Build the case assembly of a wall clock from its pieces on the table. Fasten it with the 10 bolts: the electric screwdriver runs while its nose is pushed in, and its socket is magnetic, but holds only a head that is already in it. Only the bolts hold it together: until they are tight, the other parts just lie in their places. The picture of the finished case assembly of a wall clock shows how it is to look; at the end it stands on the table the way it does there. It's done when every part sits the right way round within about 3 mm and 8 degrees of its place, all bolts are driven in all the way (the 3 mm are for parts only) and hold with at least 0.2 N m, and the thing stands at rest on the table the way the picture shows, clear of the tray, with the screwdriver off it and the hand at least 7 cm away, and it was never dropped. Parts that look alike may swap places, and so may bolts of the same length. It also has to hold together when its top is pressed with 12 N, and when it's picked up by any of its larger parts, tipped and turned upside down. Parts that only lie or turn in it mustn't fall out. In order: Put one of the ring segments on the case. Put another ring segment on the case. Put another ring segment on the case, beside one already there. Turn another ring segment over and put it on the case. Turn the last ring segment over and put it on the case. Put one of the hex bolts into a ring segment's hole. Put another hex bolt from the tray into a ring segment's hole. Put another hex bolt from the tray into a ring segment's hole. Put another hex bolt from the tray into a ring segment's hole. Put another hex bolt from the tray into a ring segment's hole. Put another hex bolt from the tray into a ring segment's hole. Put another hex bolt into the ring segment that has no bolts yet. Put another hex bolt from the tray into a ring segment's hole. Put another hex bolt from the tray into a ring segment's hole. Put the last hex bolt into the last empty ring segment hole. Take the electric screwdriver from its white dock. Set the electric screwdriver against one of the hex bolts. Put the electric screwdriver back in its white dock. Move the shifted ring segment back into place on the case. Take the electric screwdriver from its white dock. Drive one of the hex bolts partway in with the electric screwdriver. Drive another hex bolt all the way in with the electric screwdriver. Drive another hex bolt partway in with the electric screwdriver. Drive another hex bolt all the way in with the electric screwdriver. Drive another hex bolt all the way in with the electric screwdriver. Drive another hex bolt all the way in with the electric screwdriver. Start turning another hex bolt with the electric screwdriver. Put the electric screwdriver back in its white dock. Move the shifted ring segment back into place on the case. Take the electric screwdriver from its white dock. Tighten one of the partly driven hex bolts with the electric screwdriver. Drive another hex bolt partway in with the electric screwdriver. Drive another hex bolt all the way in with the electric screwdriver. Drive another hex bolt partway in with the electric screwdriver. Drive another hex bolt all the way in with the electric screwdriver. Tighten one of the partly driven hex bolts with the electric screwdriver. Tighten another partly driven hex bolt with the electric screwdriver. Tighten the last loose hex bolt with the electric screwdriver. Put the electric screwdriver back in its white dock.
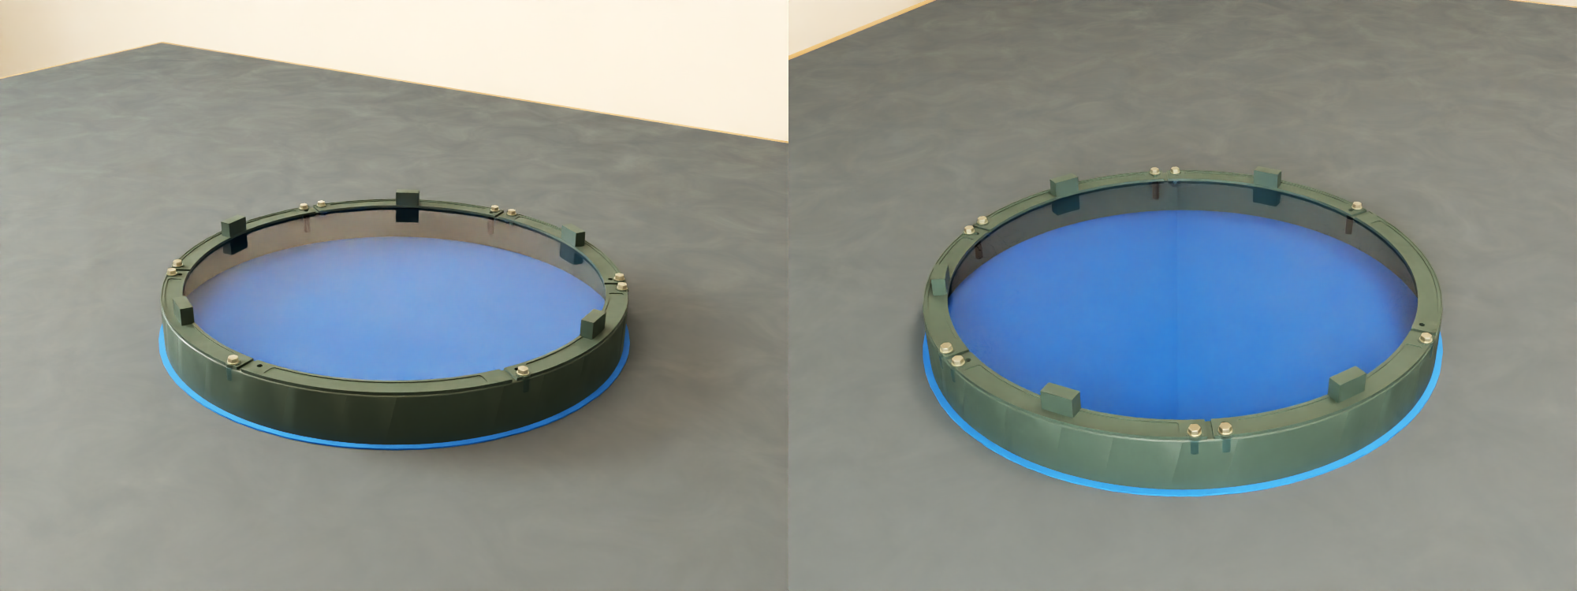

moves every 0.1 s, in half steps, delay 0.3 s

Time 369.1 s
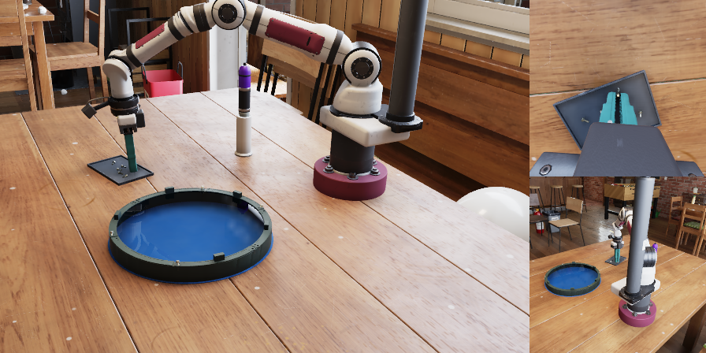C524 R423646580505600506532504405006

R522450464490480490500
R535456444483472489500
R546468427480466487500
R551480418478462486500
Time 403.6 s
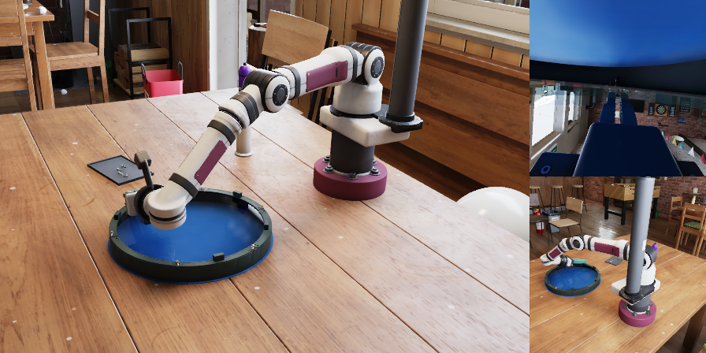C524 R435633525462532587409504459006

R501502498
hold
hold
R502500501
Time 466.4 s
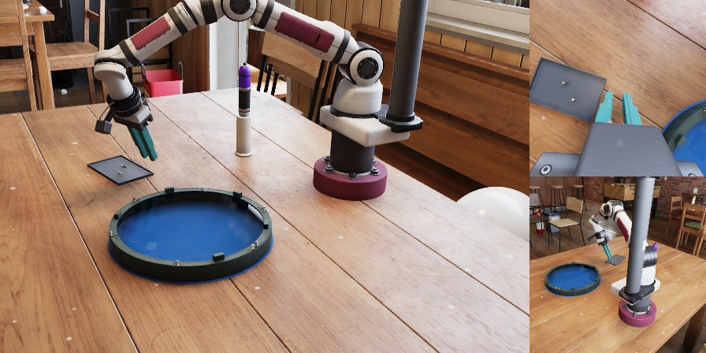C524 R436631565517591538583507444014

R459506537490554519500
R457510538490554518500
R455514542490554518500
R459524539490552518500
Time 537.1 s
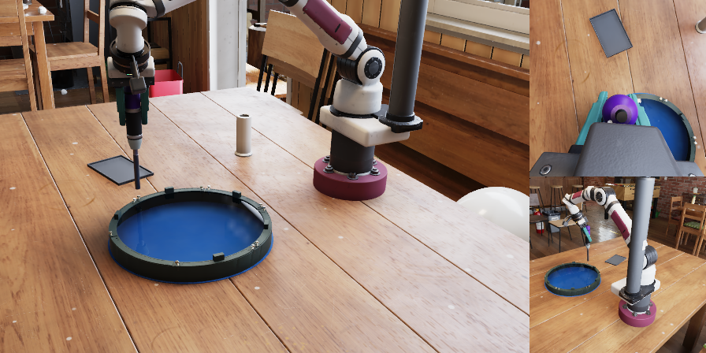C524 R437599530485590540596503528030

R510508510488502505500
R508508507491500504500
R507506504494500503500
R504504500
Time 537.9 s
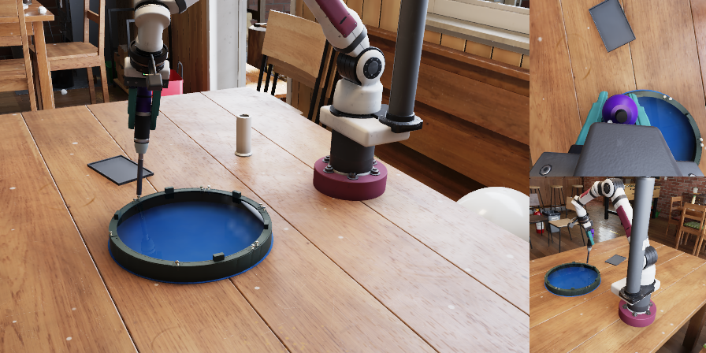C524 R440602533479593529595513527030

R501510503499500502500
R504506505496500500500
R504504505496500500500
R505504503496500500500
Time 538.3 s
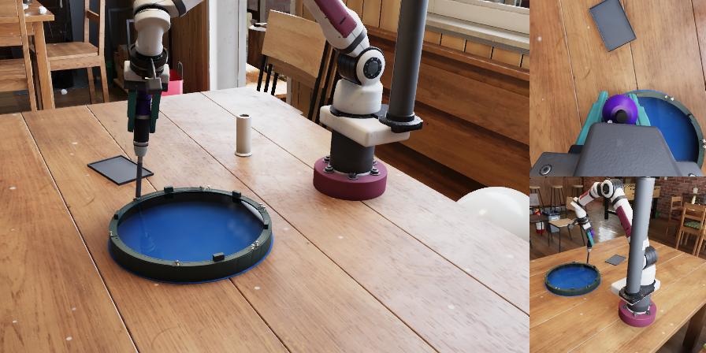C524 R439604533478593529595514527030

hold
R501502498499500497500
R496502491506500494500
R492500485509498491500
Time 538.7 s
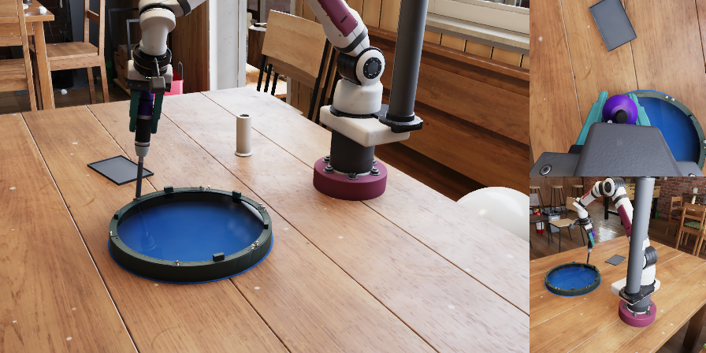C524 R440604534476593526595517527030

R492500482512498491500
R493502483511500492500
R493502483509500491500
R494504485508498493500
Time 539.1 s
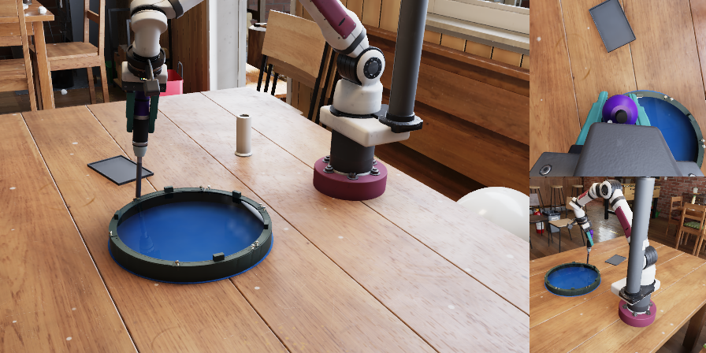C524 R439603532480592532595511528030

R497506489505500496500
R498508495502500496500
hold
hold
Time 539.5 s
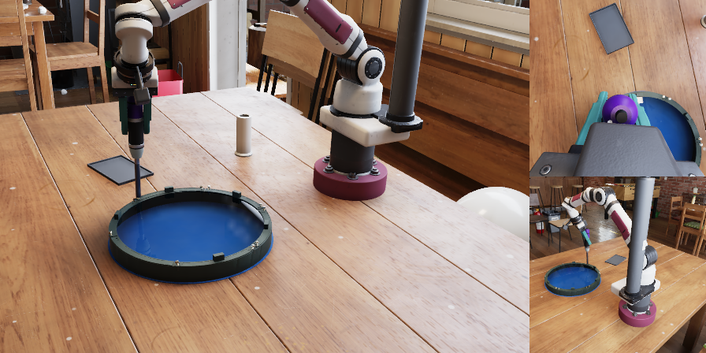C524 R437603529484590541596504528030

hold
hold
hold
hold
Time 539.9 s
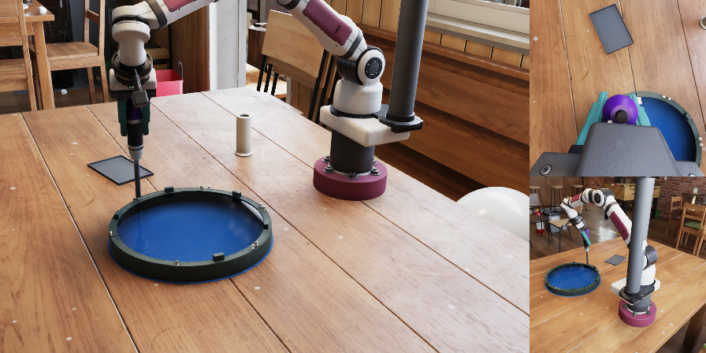C524 R437603529485590541596503528030

hold
R500506500
R501506498
R501506498
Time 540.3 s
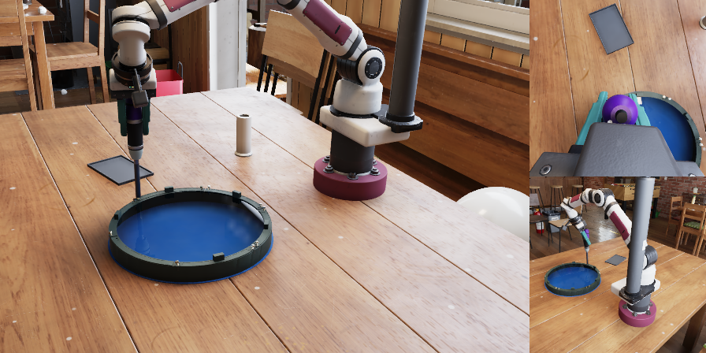C524 R437603529485590541596503528030

hold
hold
hold
R501504498
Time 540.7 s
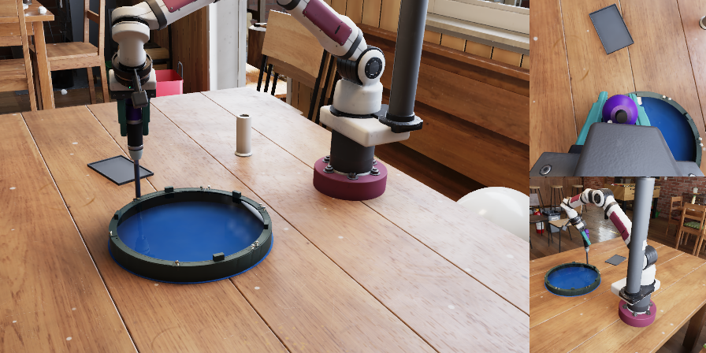C524 R437604529485590542596503528030

R501500498
R501496498
hold
hold
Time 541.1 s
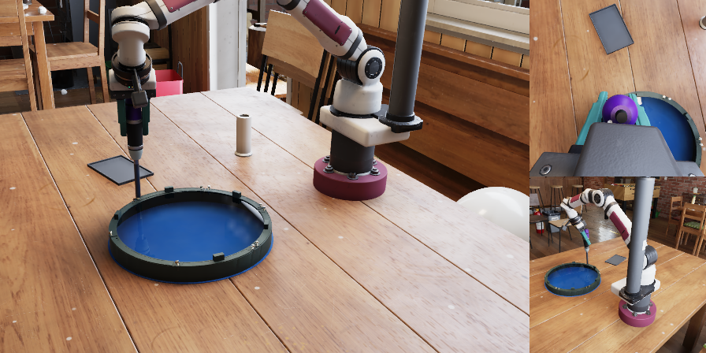C524 R437603528485590542596503528030

hold
hold
hold
hold
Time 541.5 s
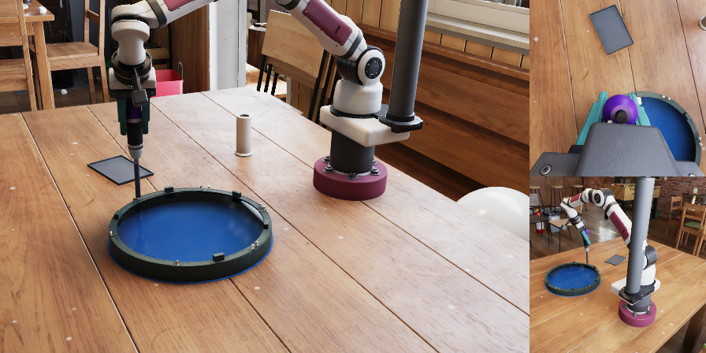C524 R437603528485590542596503528030

hold
hold
hold
hold
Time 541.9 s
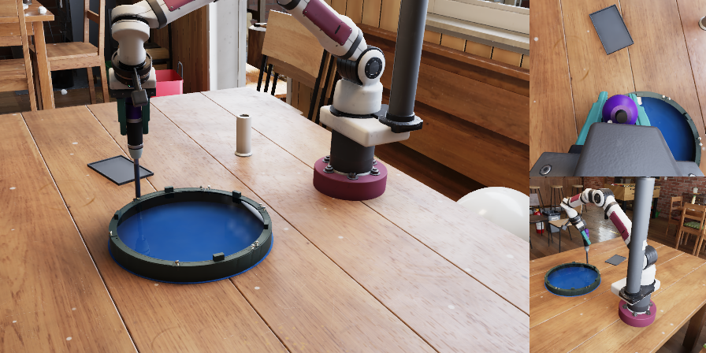C524 R437603528485590542596503528030

hold
hold
hold
hold
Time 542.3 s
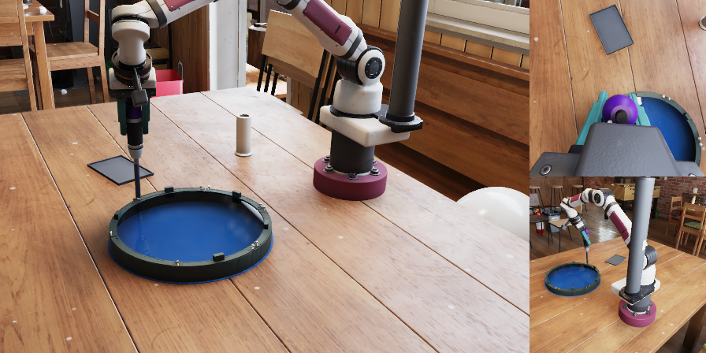C524 R437603528485590542596503528030

hold
hold
hold
hold
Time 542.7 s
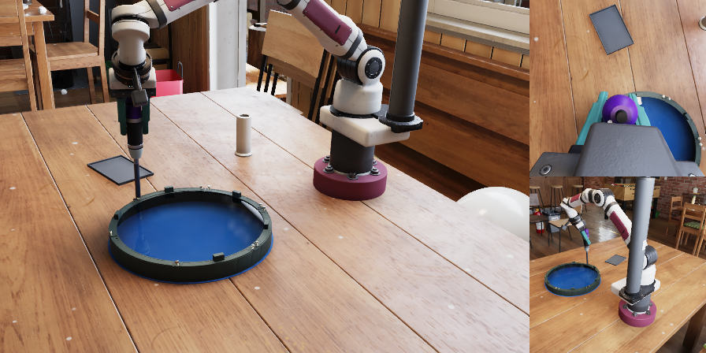C524 R437603528485590542596503528030

hold
hold
hold
R501486498
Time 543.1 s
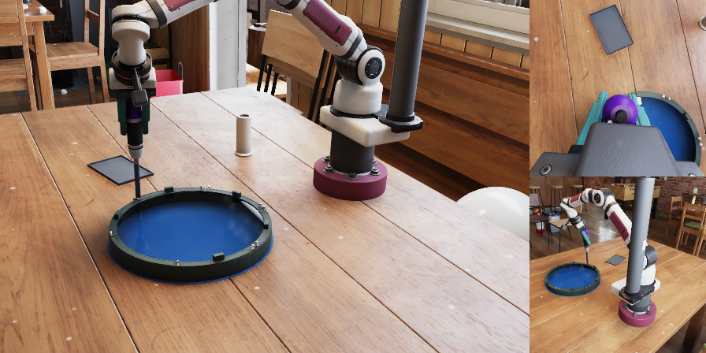C524 R437603528485590542596503528030

R501462498
R502452501498498499500
R503460504
R511476508502494501500
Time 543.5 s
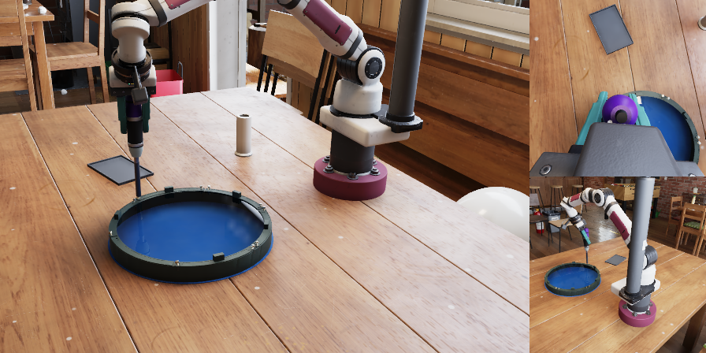C524 R437601528485590541596503528030

R525486516502490501500
R545494526503484499500
R566500538504478500500
R581504544503472499500
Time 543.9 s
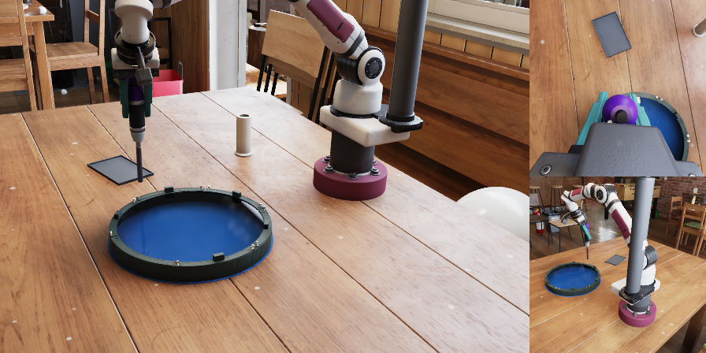C524 R439594530483590540595503532030

R587504545499470497500
R580504541500476496500
R567506532500482496500
R545510522499490497500
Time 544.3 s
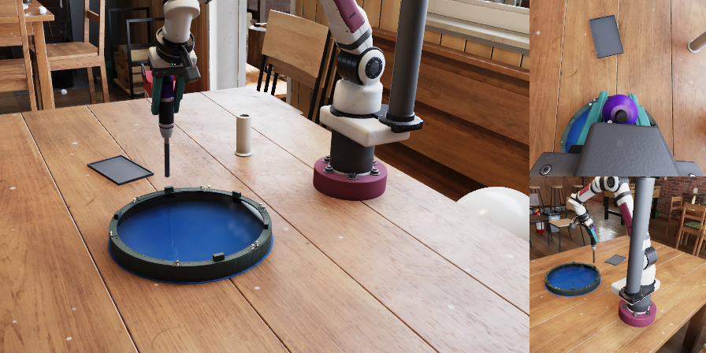C524 R454595537475589538587504549030

R525514513499494497500
R511514506
R504508502
R501502498
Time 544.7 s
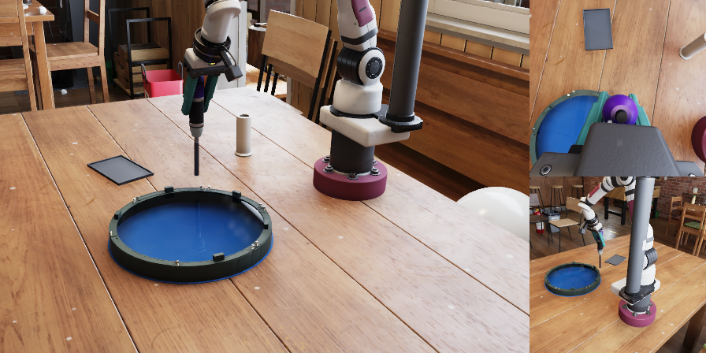C524 R466597544472590534581503559030

hold
hold
hold
hold
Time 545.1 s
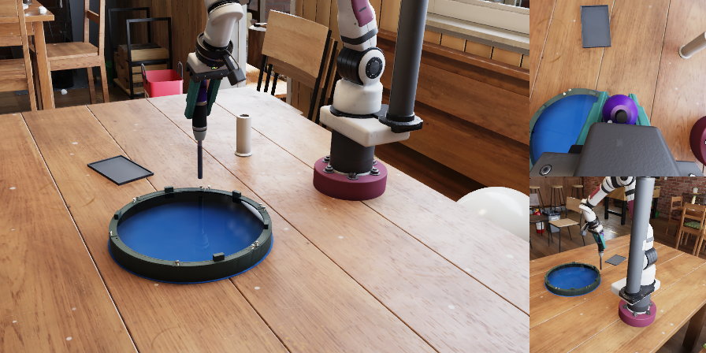C524 R467599544473590534580502559030

R500500500
hold
hold
hold
hold
hold
hold
hold
R500498500
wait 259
R500496500
R500494500
R501488503
R501476512500502500500
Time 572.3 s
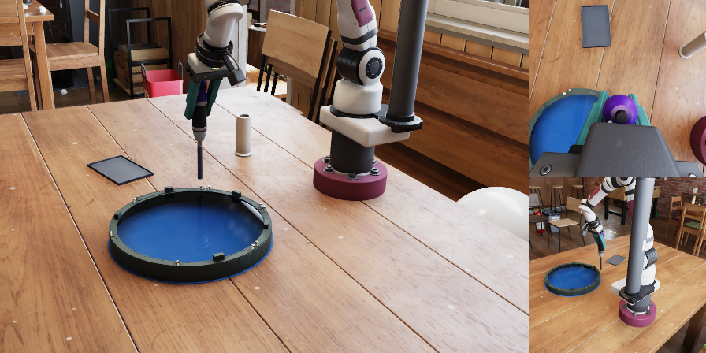C524 R467599544473590534580502560030

R503466529500506500500
R508468557500516500500
R514474580502526501500
R516478593502530501500
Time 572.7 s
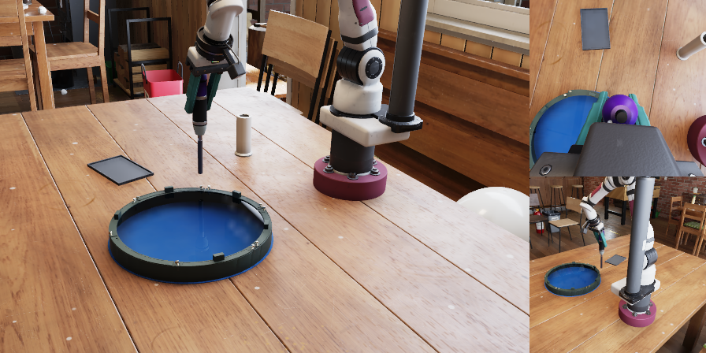C524 R467595546473590534581502559030

R520478597503532499500
R522476598503534499500
R525476597503534499500
R530478596503534499500
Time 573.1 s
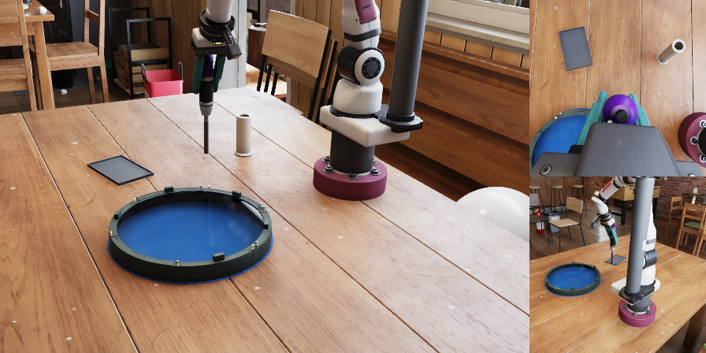C524 R470590563479590537590503543030

R531478594503534499500
R532476592503534499500
R535476591503534499500
R540476590503534499500
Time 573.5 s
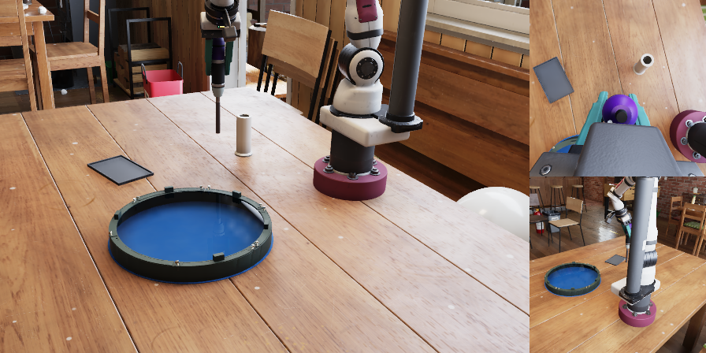C524 R475585584489591541598503520030

R543478585503534499500
R541486576503530499500
R534500564503524499500
R524522545503518499500
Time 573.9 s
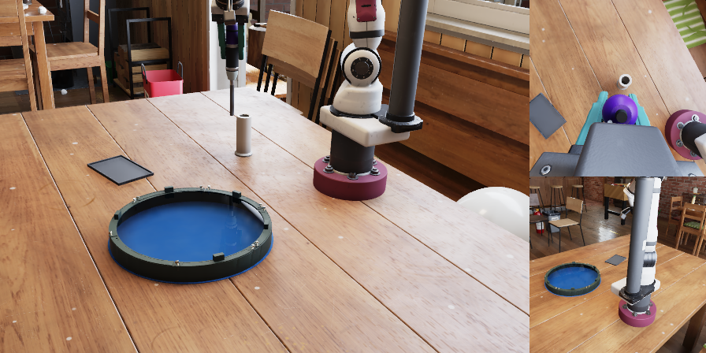C524 R483580603500591542600502495030

R514546525503512499500
R505570512
R503584504500502500500
R502584501
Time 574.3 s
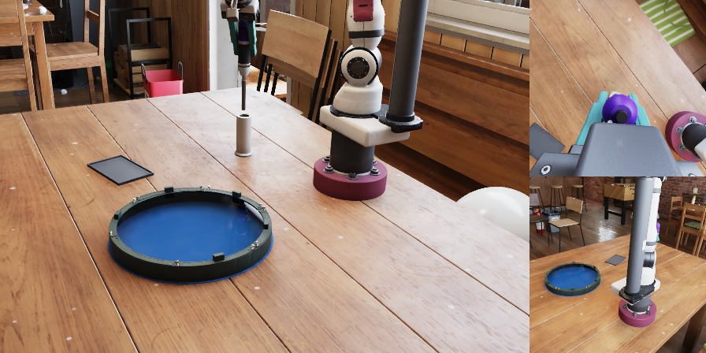C524 R490583615507590542598502479030

R500570500499500502500
R499548497
R499528497
R499514497
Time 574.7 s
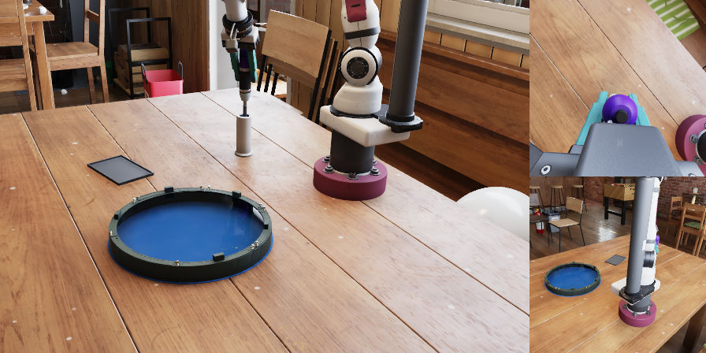C524 R490600616508590542597502477030

R498506499
hold
hold
hold
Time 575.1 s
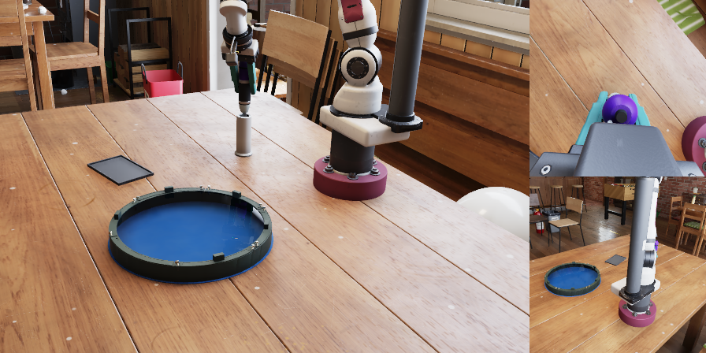C524 R490606616507590542597503478030

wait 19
R501500498
R501504498
R500508500
R500510500
R501510498
R501508498
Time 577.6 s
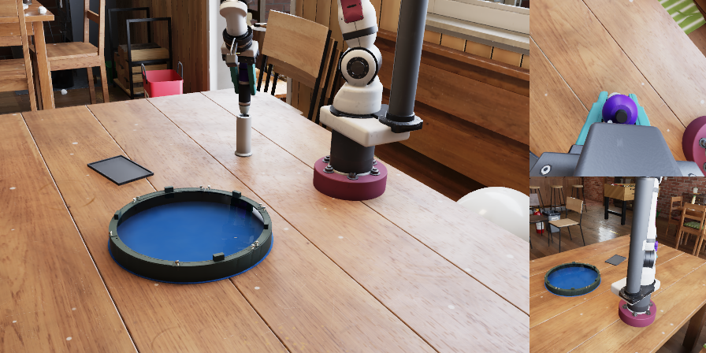C524 R490607615507590542597503478030

R500508500
R500508500
R501506498
R501502498
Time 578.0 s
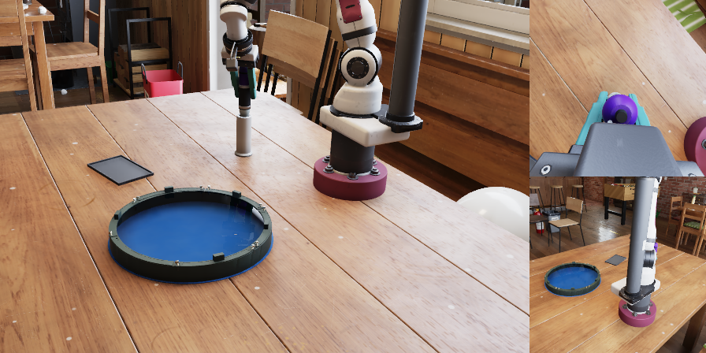C524 R490609615507590542597503478030

hold
hold
hold
hold
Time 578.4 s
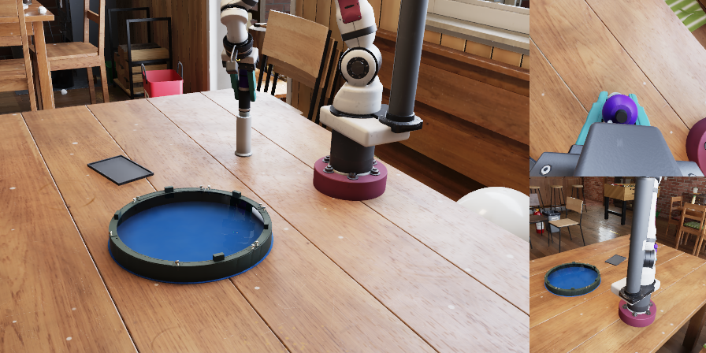C524 R490610615507590543597503478030

hold
hold
R500502500498500499526
hold
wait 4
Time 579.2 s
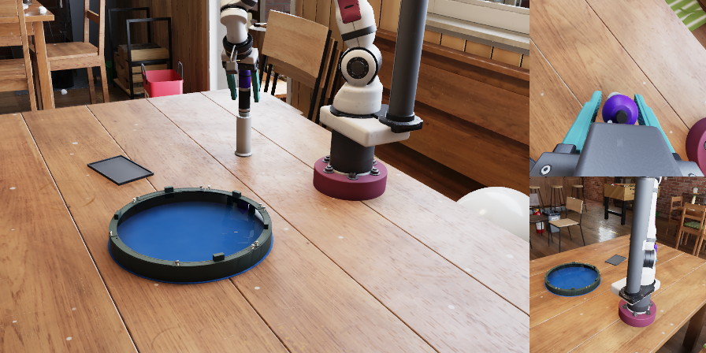C524 R490611615507591542597503478055

R501500498
R500500496
R497500489
R493500476
R489496458
R485488440
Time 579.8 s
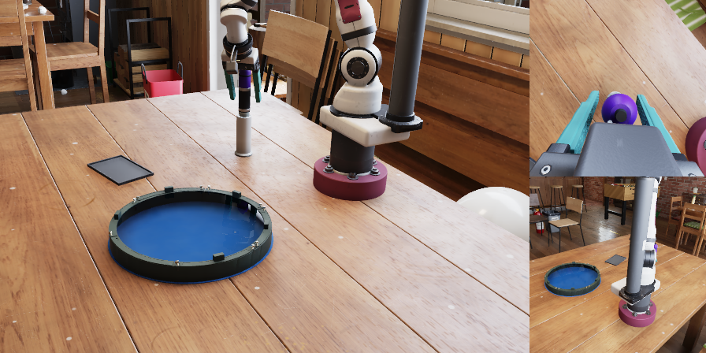C524 R490611615507591542597503478056

R483478434
R484472441
R488474455
R492480468
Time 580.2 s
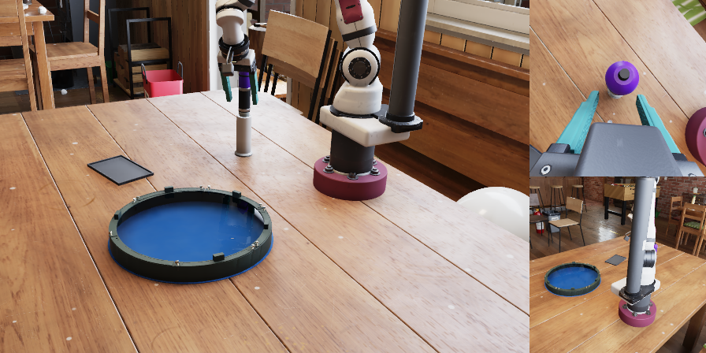C524 R488609606507590542597503478056

R494488481
R496494491
hold
hold
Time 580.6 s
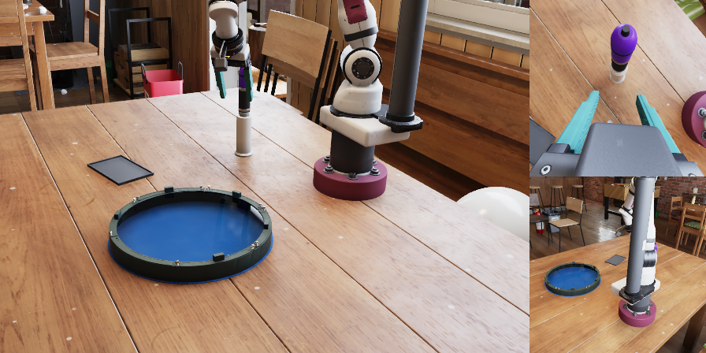C524 R485604596507590542597503478056

R500500500
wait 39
R500500500500500500474
R499502497
R498502492
R492506485499490497500
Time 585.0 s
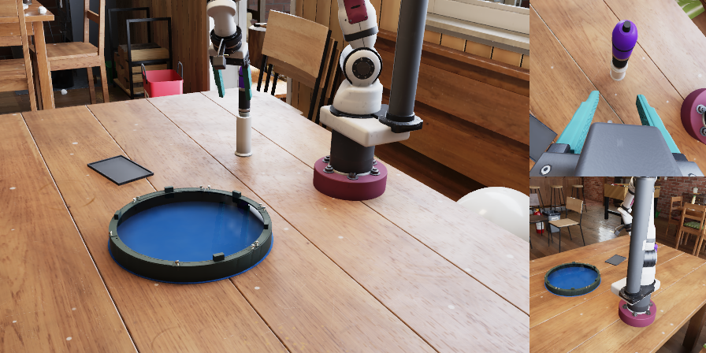C524 R484603595507591542597503478056

R486508479496478491500
R483510473491464486500
R481512467488452484500
R481514464489444483500
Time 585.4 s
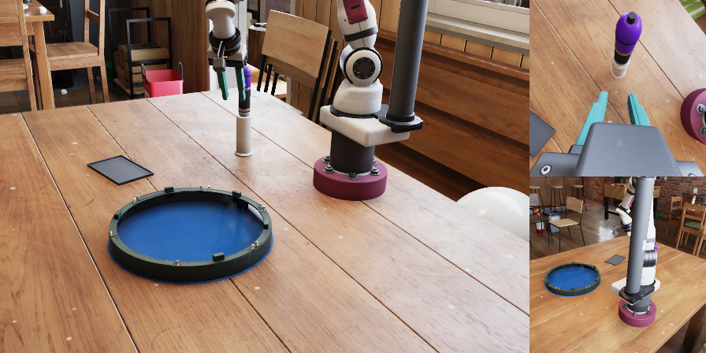C524 R483604593507591542598501483030

R481514464489442483500
R481512467487442482500
R481512467487442482500
R481512467489442483500
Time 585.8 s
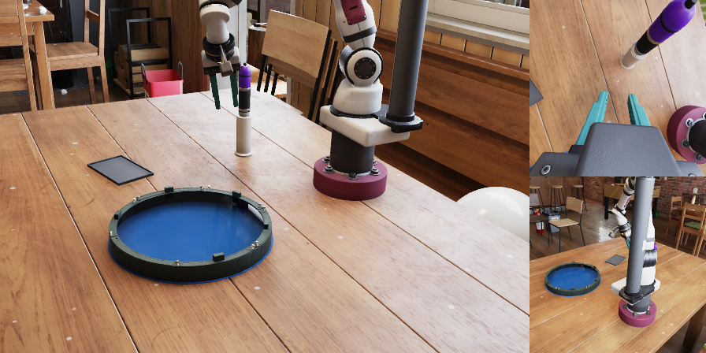C524 R479607585504593537597488519030

R481512467489442483500
R482512470489442483500
R484512471489440483500
R484514471489440483500
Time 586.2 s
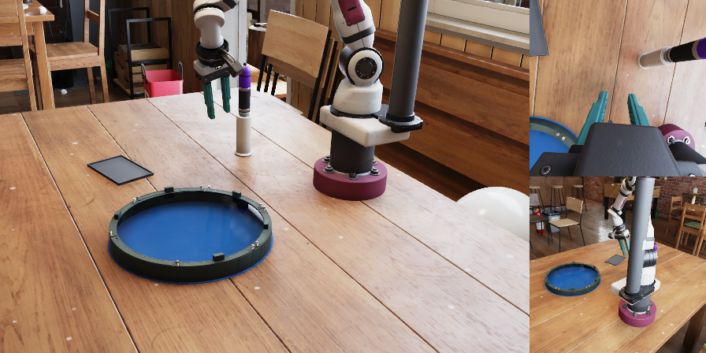C524 R475610577502595530574478564030

R483512468488440484500
R484512471489440487500
R484512471489440487500
R484510471489440487500
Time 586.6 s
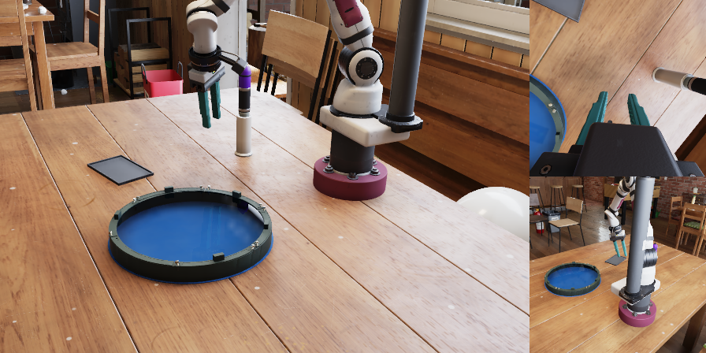C524 R472612572503597525541476588030

R486510472491440488500
R484510471491440488500
R484510471490438490500
R484510471490438490500
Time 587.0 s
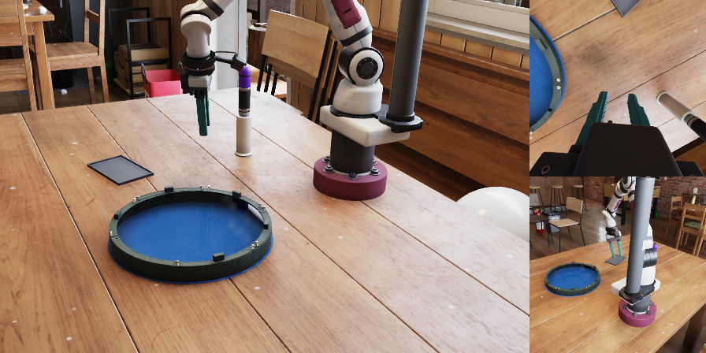C524 R469615566504598518496482598030

R484510471491438491500
R486512472490438493500
R486512472490440493500
R485510469490440493500
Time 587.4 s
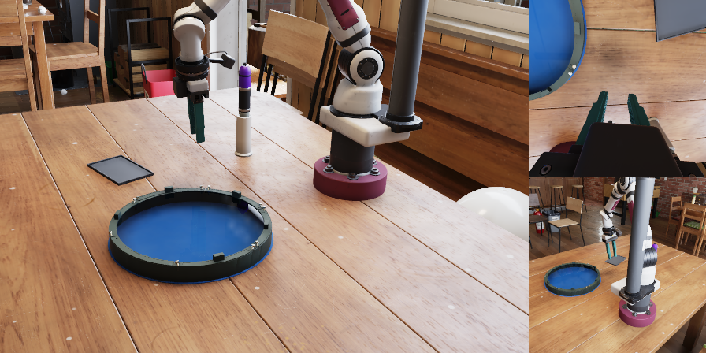C524 R466617560505599514452490587030

R483510468491438495500
R481512467490438497500
R481512467490438497500
R481512467492438498500
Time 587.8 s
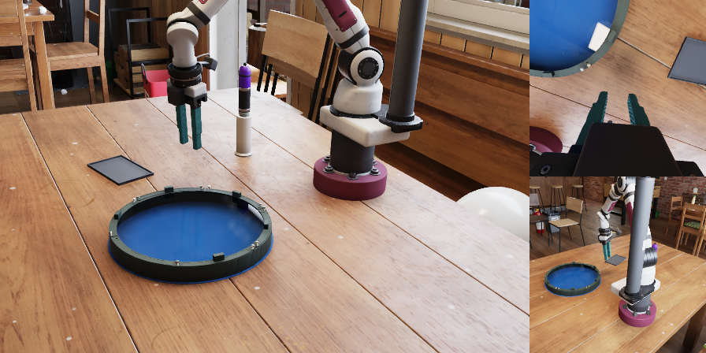C524 R463619554506599509418499557030

R481514467492438498500
R481518464492438498500
R481518463491440500500
R483520464493446501500
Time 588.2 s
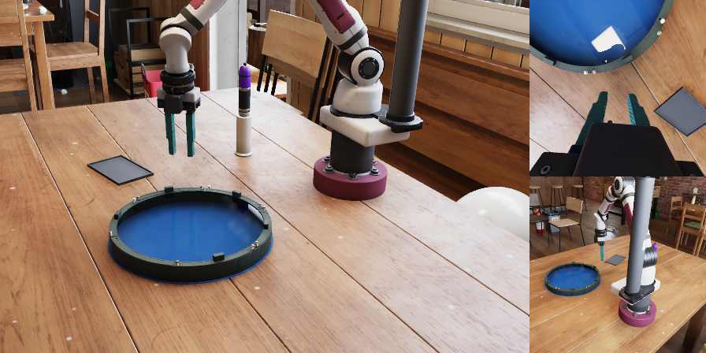C524 R458622547505600506401504514030

R485522469495452502500
R488522480495466502500
R492520489497482501500
R497514496497492501500
